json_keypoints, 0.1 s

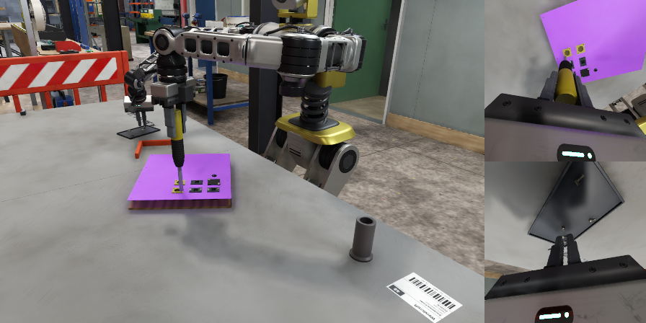R 381 -539 36, -16 -36 -92, 92 -39 0, 9. L 501 112 203, 0 0 -100, -86 -50 0, 30. Base. Camera 836 921 485, -50 -77 -39, -84 55 0
{"right": {"points": [400.1, -496.1, 146.7, 367.9, -533.6, 36.4, 394.2, -545.0, 36.3]}, "left": {"points": [501.0, 111.7, 323.4, 479.4, 99.4, 203.4, 522.8, 124.6, 203.5]}, "base": [0.0, 0.0, 0.000]}

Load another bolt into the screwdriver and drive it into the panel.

{"right": {"points": [399.7, -498.8, 146.3, 367.6, -533.5, 35.0, 394.3, -545.6, 34.9]}, "left": {"points": [501.0, 112.0, 322.4, 483.6, 101.9, 202.4, 518.6, 122.2, 202.4]}, "base": [-0.2, 0.0, 0.000]}
